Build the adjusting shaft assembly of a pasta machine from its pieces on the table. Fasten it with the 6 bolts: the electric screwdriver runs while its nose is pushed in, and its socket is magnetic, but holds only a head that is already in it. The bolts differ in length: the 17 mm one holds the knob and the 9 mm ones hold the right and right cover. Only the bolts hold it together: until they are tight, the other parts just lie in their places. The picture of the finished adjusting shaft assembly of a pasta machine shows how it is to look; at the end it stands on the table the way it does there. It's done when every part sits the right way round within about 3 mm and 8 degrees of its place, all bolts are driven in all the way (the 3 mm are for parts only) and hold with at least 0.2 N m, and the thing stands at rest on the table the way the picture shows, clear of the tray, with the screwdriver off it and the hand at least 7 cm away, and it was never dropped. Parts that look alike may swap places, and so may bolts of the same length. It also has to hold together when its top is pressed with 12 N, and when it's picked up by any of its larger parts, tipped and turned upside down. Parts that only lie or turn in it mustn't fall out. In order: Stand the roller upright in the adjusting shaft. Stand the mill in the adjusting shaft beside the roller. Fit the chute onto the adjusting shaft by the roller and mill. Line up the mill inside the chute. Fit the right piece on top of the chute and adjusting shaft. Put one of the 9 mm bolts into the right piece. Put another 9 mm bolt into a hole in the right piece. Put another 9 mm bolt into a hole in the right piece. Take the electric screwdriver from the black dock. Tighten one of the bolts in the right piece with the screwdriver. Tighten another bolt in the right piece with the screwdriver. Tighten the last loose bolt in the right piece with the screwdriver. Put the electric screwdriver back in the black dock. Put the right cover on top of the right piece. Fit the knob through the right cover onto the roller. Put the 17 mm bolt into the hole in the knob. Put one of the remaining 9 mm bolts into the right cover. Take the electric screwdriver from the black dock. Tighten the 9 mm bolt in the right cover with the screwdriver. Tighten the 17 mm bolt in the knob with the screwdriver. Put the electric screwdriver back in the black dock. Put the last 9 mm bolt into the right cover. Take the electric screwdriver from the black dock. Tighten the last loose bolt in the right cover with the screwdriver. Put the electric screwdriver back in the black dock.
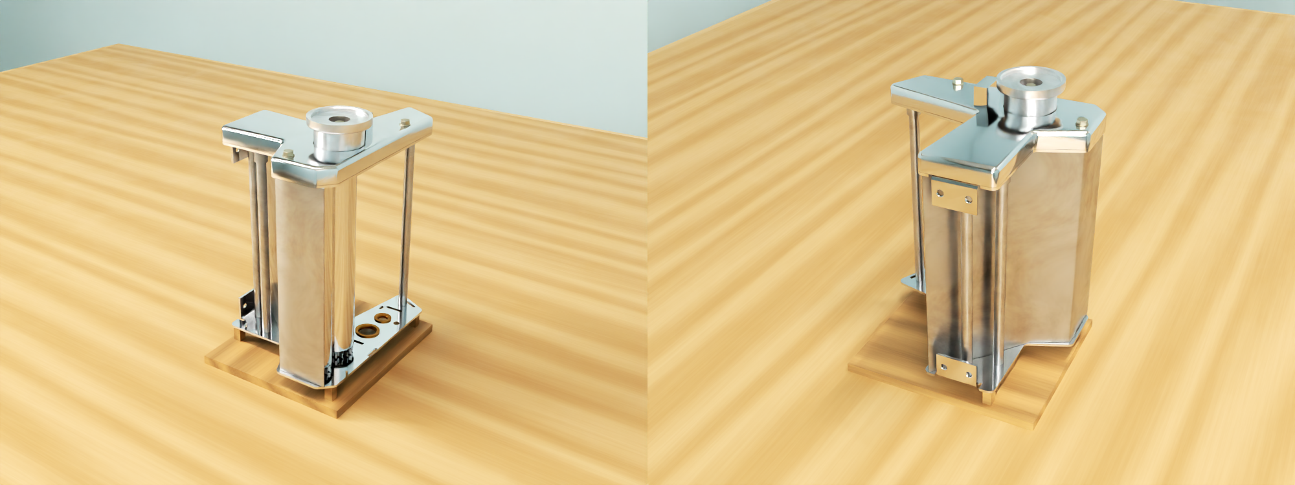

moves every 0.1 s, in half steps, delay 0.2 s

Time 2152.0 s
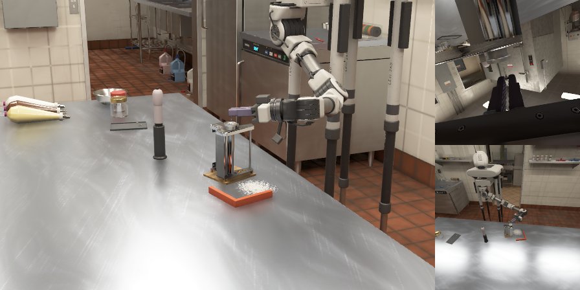C517 R508609674408512536463499407006e595610736

R500514500
hold
R500500500500500498500
hold
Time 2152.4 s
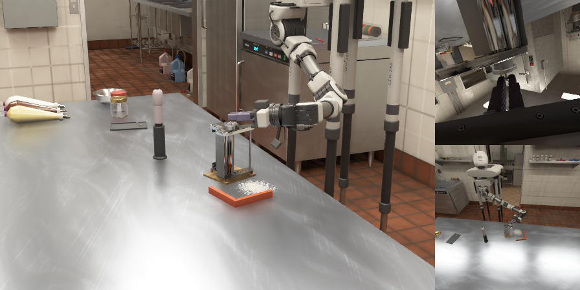C517 R507613675408512536463499407006e595613737

hold
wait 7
R498502500
R498504500
R500506500
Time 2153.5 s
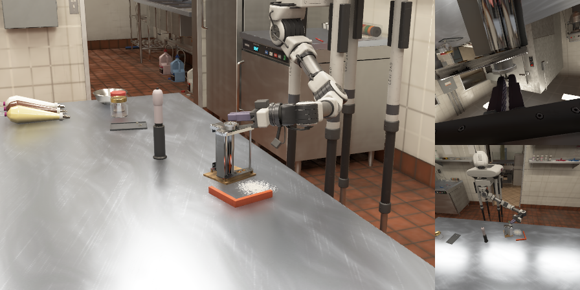C517 R508612675408513536463500407006e595613737

R500506500
R500504500500500502500
R500504500
R502504500
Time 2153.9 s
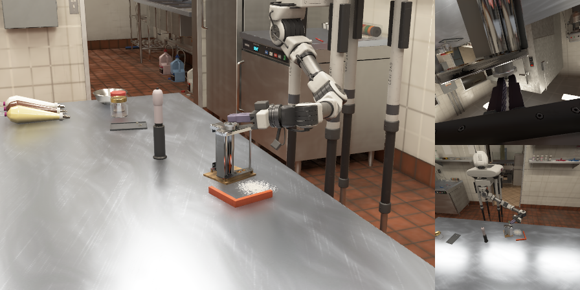C517 R507614675408513536463500407006e594613737

R500504500
R500506498
R500506498
R500504500
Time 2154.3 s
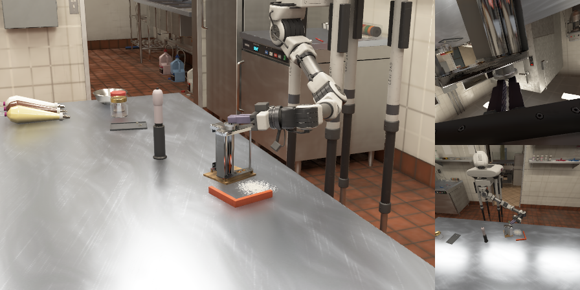C517 R507614675408512536463499407006e594613737

R500504500
R500506500
R500500500
hold
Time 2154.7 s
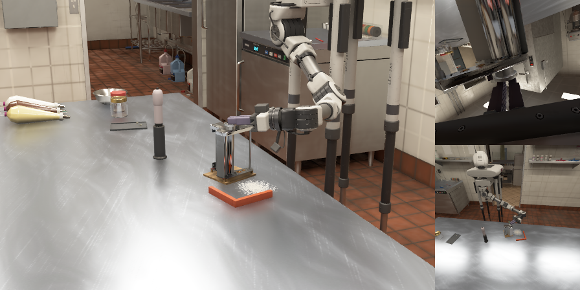C517 R507615674408512536463499407006e594614737

hold
hold
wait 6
R502502500
hold
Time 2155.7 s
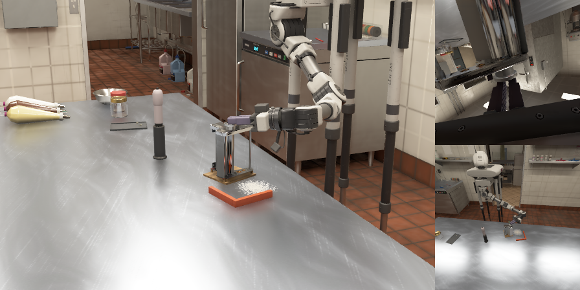C517 R507615674408512536463499407006e594614737

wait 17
R500502500
hold
hold
hold
hold
hold
hold
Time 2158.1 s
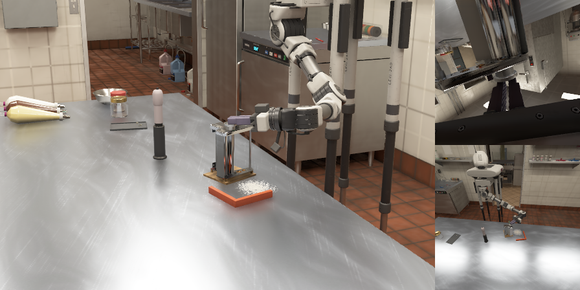C517 R507615674408512536463499407006e594614737

hold
Re494506502
hold
hold
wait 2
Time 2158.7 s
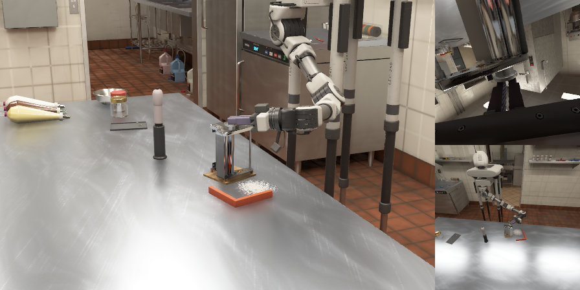C517 R507615674408512536463499407006e593614738

hold
hold
R500502500500500498515
R500502500500500498504
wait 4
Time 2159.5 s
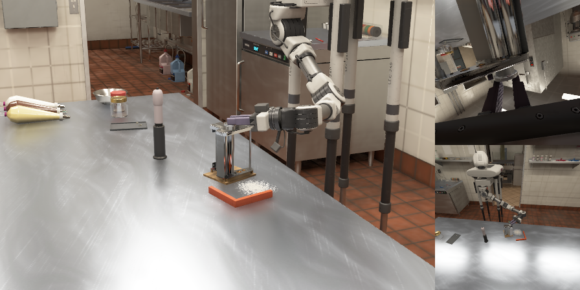C517 R507615675408512536463499407015e593614738

hold
hold
hold
hold
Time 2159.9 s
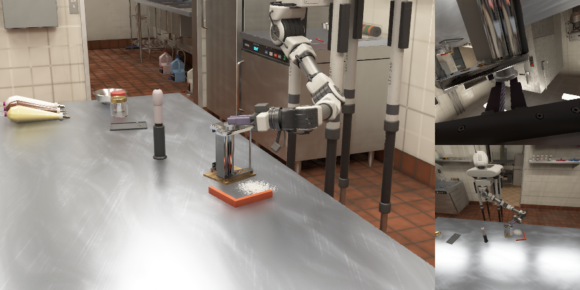C517 R507615674408512536463500407010e593614738

hold
hold
hold
hold
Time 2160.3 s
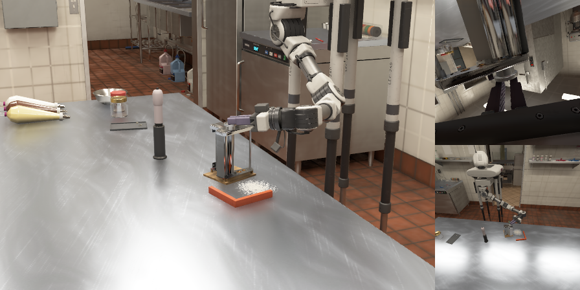C517 R507615674408512536463500407010e593614738

hold
hold
hold
hold
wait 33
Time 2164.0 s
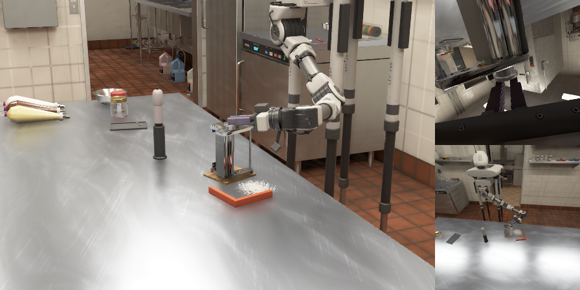C517 R507615674408512536463500407010e593614738

hold
hold
hold
hold
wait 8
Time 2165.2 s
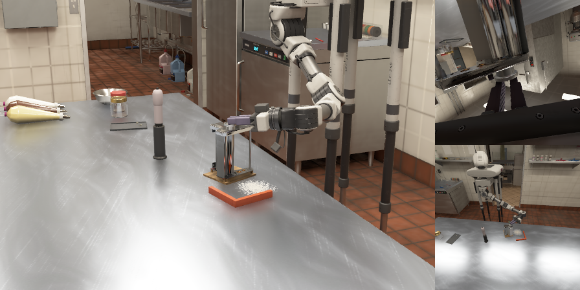C517 R507615674408512536463500407010e593614738

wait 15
R500502498
R504490498
R508472498502500498500
R504450510508504492500
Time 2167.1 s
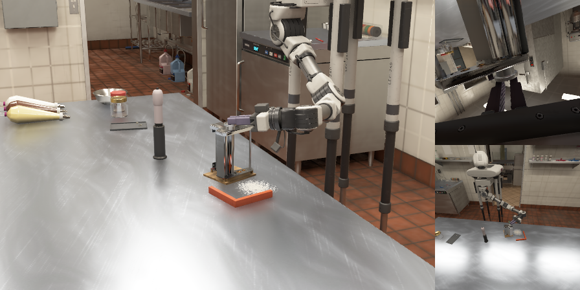C517 R507615674408512537463500407010e593614738

R491436528514506486500
R474444555517508479500
R458462575521510475504
R449484588525512473500
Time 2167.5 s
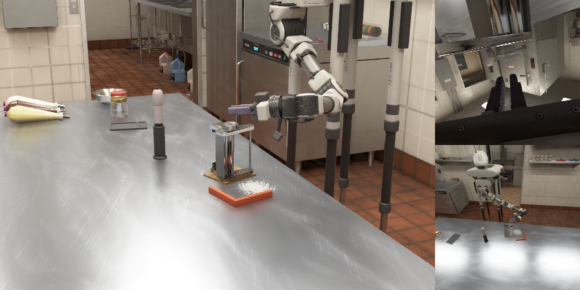C517 R508606677409516539461507408010e596611736

R447498592525512469500
R447504596523510465500e506484494
R449502596523510463500
R451504596523508461500
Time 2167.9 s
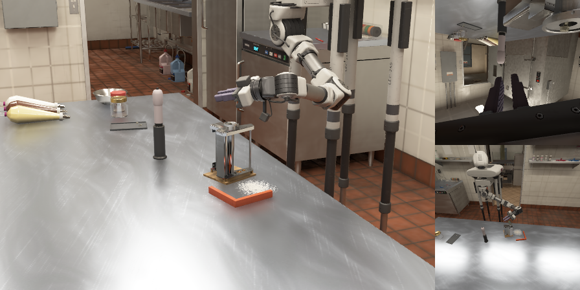C517 R497601695417526550458531414014e598609736

R451504592523506459500
R451504592521506455500
R451504594518504453500
R451504594516502451500
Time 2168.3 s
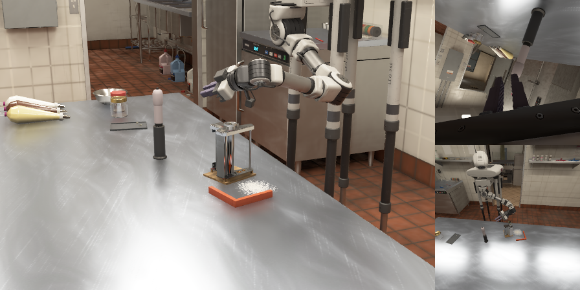C517 R486602715430539560466556424014e597603733

R453504590512500452505
R453502588508498452500
R453504588506496450503
R451504586504494450500
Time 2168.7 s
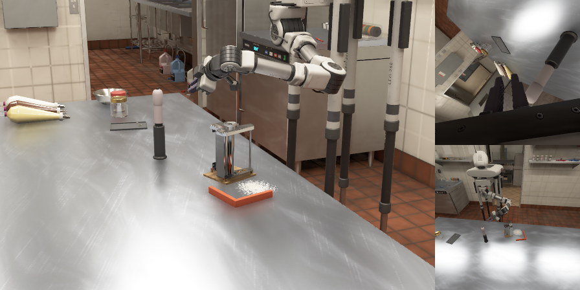C517 R476603735448554567489573432014e589592725

R449506586500492452500
R449504588496490454500
R451502590492488454500
R451502590489486456500
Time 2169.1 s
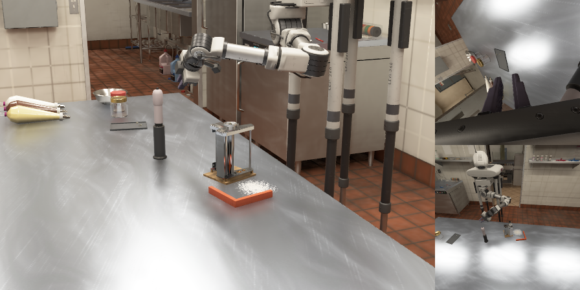C517 R465604754468567567519573435017e573577719

R451502588487484458503
R451502586485482462500
R449504586483480467500
R447504582481480469500
